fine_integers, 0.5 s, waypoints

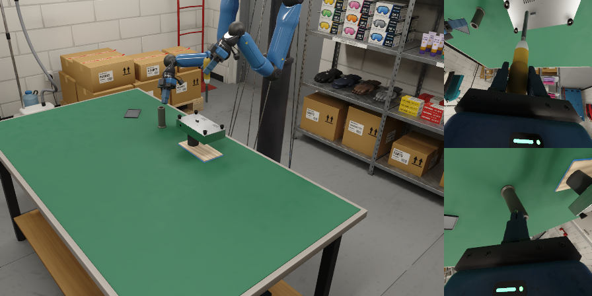R 524 -216 130, 45 36 -81, -21 93 30, 2. L 512 106 388, 54 -31 -79, 47 88 -3, 39. Base. Camera 1665 1482 965, -60 -64 -48, -75 67 3
52405,-21630,12984,-1814,25849,4716,157,51193,10570,38802,5911,24195,-2395,3877,0,0,0

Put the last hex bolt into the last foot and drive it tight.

52380,-9786,16947,4372,24200,11744,0,51845,15571,39680,5313,24317,-2061,0,9,1,1
